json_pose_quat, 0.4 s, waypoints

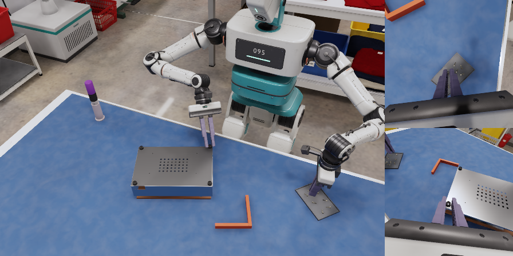R 452 -67 117, 55 44 -71, 62 -79 0, 16. L 453 359 69, 0 -9 -100, -98 -21 2, 7. Base. Camera 1268 360 1111, -61 -38 -70, -49 87 -5
{"right": {"position": [0.452, -0.067, 0.117], "rotation": [0.125, -0.874, -0.302, -0.360], "gripper": 0.016}, "left": {"position": [0.453, 0.359, 0.069], "rotation": [0.035, 0.778, -0.626, 0.031], "gripper": 0.007}, "base": [0.000, 0.000, 0.000]}

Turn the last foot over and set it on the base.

{"right": {"rotation": [0.126, -0.874, -0.301, -0.359], "gripper": 0.011}, "left": {"position": [0.452, 0.386, 0.040], "rotation": [-0.016, 0.773, -0.633, -0.019], "gripper": 0.009}}
